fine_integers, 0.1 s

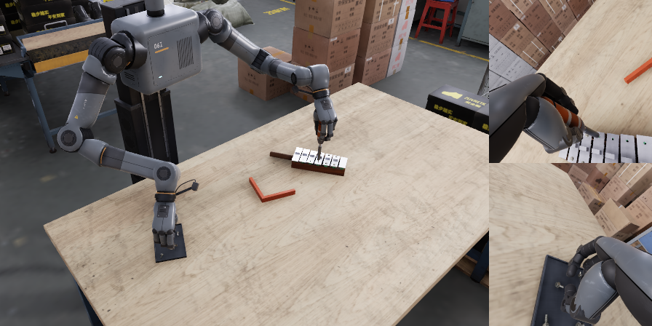R 477 -375 23, 3 -2 -100, 59 -80 4, 3, tips 17 33 108, 25 60 109, 6 44 75, -13 40 66. L 601 266 167, -2 1 -100, -87 50 2, 21, tips 17 -27 123, 25 -63 125, 6 -65 125, -14 -43 56. Base. Camera 1245 -891 991, -53 60 -59, 75 66 -1
47743,-37498,2275,29539,9720,342,272,1717,3282,10763,2512,6003,10928,560,4405,7492,-1308,3987,6626,60147,26628,16736,15681,-27087,-338,2101,1680,-2685,12323,2500,-6346,12473,560,-6527,12457,-1355,-4274,5623,0,0,0

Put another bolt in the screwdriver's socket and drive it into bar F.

47725,-37507,2285,29540,9719,347,279,1719,3280,10799,2540,6004,10925,560,4409,7430,-1328,3987,6565,60163,26629,16520,15694,-27097,-328,609,2097,-5979,10980,2394,-4778,11950,560,-5017,11844,-1338,-4229,5629,-2,1,2
